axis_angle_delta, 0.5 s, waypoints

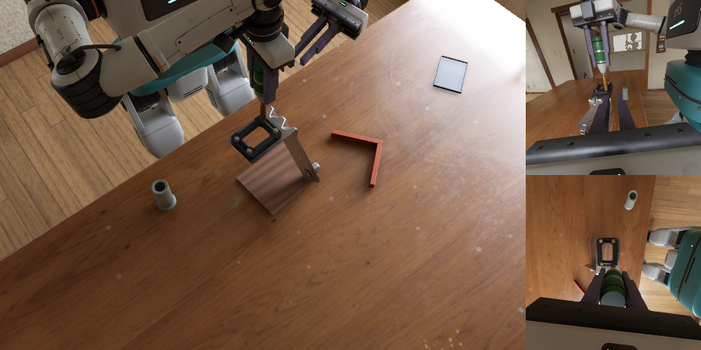R 378 22 1064, 0 0 -100, -100 0 0, 38. L 305 170 999, 25 -95 -17, -96 -26 4, 17. Base. Camera 868 -302 1828, -38 25 -89, 55 83 0

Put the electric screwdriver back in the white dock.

right position: -0.9 -4.9 3.6; rotation: -0.01 -0.01 1.00 7.5; gripper: 2.8
left position: 0.0 0.0 0.0; rotation: 0.98 -0.11 -0.15 0.2
base: 0.0 0.0 0.0
